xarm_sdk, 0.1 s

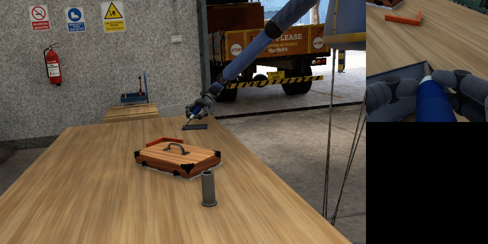R 798 -542 815, 48 74 -47, 87 -48 12, 16, tips 0 -20 157, 15 15 158, -15 22 159. Base. Camera 542 1303 1222, 16 -96 -23, -99 -15 -8
arm.set_servo_cartesian([797.7, -542.2, 814.7, 165.6, -61.3, 73.5])
arm.set_gripper_position(89)
arm.move_thumb(0.0, -20.1, 156.9)
arm.move_index(15.2, 14.8, 158.4)
arm.move_middle(-15.2, 21.9, 159.0)
base.move(0.0, 0.0, 0.0)

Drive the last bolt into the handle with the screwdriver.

arm.set_servo_cartesian([795.4, -546.0, 817.6, 165.7, -61.0, 73.4])
arm.set_gripper_position(6)
arm.move_thumb(0.0, -8.2, 151.7)
arm.move_index(15.2, 11.7, 157.5)
arm.move_middle(-15.2, 4.0, 149.3)
